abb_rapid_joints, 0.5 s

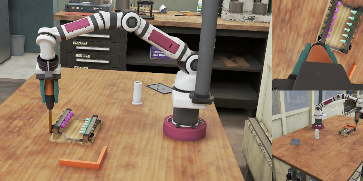R joints -24 53 54 -44 93 81, 499 151 162, 5 -28 -96, -98 -17 0, 32. Camera 150 1472 652, 3 -95 -31, -100 -5 5
MoveAbsJ [-24.3,52.8,54.1,-44.0,92.9,80.6], vmax, fine, tool0;
g_MoveTo 32.4;

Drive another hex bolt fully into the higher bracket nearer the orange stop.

MoveAbsJ [-24.2,53.3,54.2,-43.8,92.4,80.9], vmax, fine, tool0;
g_MoveTo 0.0;
